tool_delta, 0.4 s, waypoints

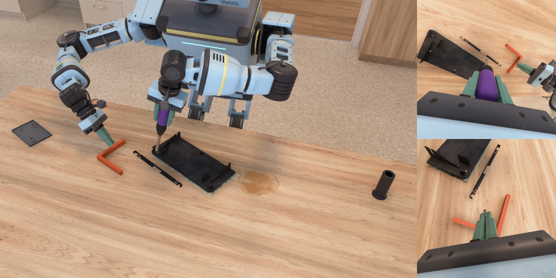R -350 874 1005, 55 78 -29, -15 -25 -96, 2. L -135 699 920, -22 97 11, -93 -24 29, 34. Base. Camera 942, 1 65 76, 100 -1 0

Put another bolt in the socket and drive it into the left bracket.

R588517562494524530498 L500500499500500500491
